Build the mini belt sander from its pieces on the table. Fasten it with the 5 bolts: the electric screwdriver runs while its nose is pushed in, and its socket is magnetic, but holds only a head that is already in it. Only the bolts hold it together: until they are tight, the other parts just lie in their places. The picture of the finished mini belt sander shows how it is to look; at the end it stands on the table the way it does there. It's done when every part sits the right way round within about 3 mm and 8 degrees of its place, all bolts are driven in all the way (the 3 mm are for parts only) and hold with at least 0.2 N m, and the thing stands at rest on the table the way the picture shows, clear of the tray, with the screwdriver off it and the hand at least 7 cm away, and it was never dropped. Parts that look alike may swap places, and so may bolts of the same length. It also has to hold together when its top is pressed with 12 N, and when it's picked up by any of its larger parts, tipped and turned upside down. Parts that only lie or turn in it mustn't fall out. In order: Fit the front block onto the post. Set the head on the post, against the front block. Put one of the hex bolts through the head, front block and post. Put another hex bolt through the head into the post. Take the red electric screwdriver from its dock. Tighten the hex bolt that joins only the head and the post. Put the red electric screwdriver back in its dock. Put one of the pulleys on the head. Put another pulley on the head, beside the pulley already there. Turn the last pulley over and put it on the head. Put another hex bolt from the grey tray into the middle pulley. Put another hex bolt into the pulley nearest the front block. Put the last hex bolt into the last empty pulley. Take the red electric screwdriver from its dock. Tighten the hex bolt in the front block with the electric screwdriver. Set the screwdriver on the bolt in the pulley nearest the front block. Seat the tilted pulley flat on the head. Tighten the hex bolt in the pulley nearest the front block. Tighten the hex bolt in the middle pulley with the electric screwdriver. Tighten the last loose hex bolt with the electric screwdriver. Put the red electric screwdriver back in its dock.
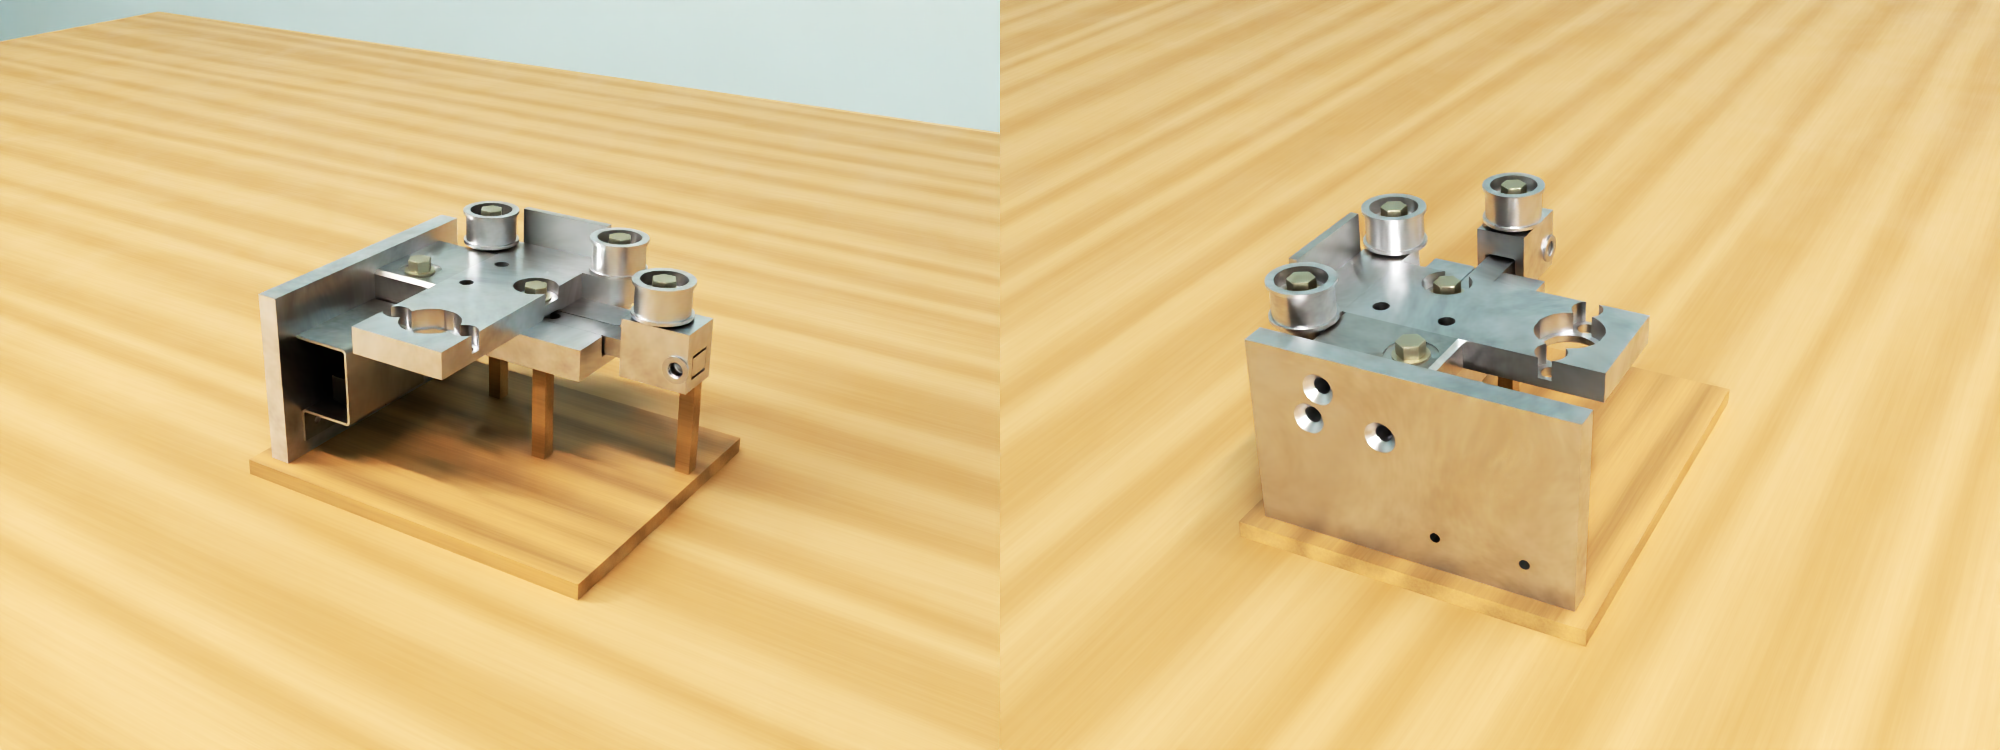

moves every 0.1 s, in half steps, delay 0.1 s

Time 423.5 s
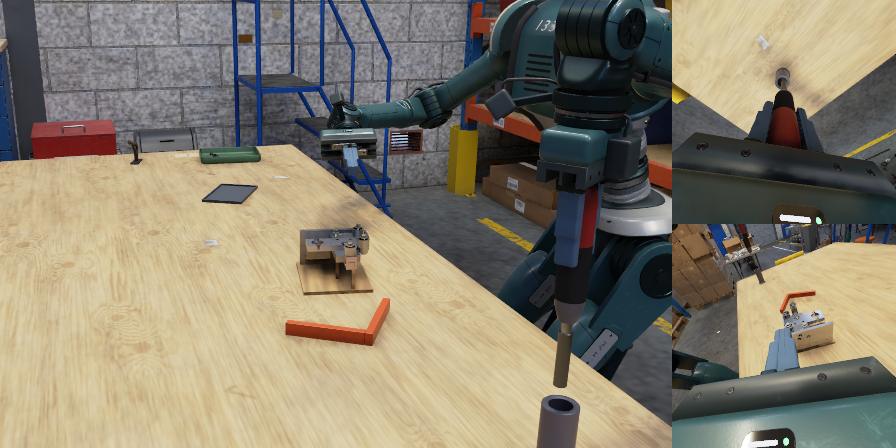C518 R508586597510528405400503491000e557573702 L558561426498600499562502578031e617526468

R437538442511494505500 L475492568
R440536445511494505500 L475496563
R447528452508496504500 L479498553
R457522462505496504500 L484498542
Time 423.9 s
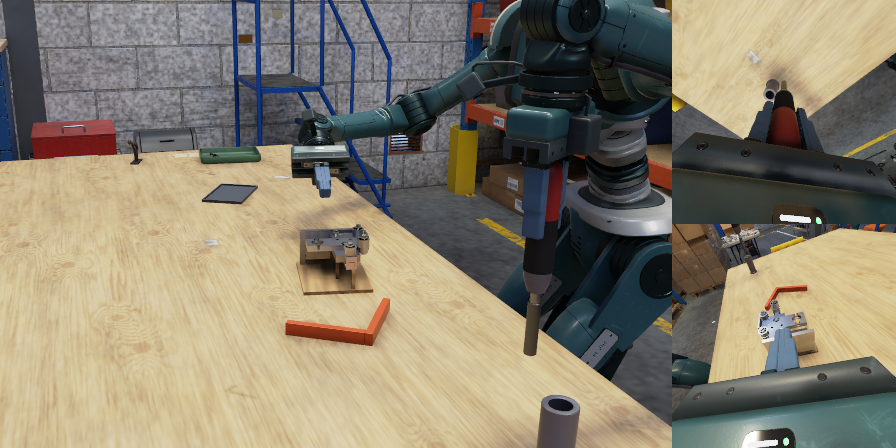C518 R497592586513534407401502487000e548574689 L554560437499600498562502578031e619525469

R471516474504498502500 L490496530
R484510485 L493496518
R494504495501500502500 L497498510
R497502500 L498498504
